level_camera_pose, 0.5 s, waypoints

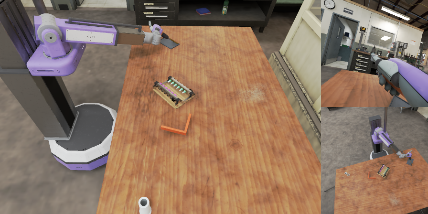R -65 832 1490, -29 70 65, 36 -55 76, 0, tips 65 95 80, 22 30 65, 5 29 67, -11 29 68, -28 37 72. Base. Camera 1655, 0 75 66, 100 0 0
R484708623471570565536445576000t500500500i500500500m500500500r500500500l500500500 B500500500

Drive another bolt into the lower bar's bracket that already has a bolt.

R484706623471570565536445576000t500501500i500501495m500502493r500501493l500500498 B500501500
